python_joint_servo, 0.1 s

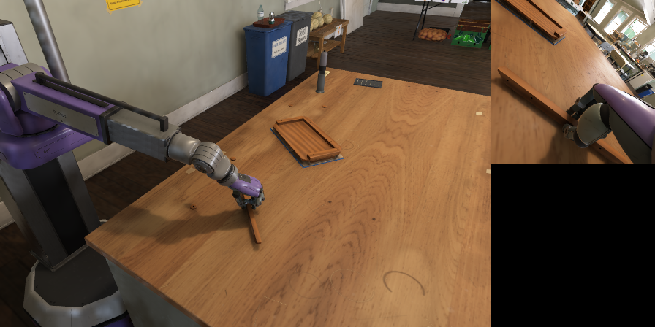R joints -12 80 162 25 -51 -43, 735 224 24, -1 0 -100, 71 71 0, 13, tips 15 32 122, 24 60 122, 6 61 123, -9 32 78, -18 32 70. Torso joints 595. Base. Camera 1155 -381 698, -47 67 -58, 82 57 -2
arm.servo_j([-0.214, 1.400, 0.162, 0.436, -0.894, -0.758])
arm.gripper.move(0.013)
arm.move_thumb(0.015, 0.032, 0.122)
arm.move_index(0.024, 0.060, 0.122)
arm.move_middle(0.006, 0.061, 0.123)
arm.move_ring(-0.009, 0.032, 0.078)
arm.move_little(-0.018, 0.032, 0.070)
torso.move(0.595)
base.move(0.000, 0.000, 0.000)

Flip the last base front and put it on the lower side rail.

arm.gripper.move(0.004)
arm.move_thumb(0.015, 0.037, 0.122)
arm.move_index(0.024, 0.055, 0.121)
arm.move_middle(0.006, 0.055, 0.123)
arm.move_little(-0.018, 0.033, 0.070)
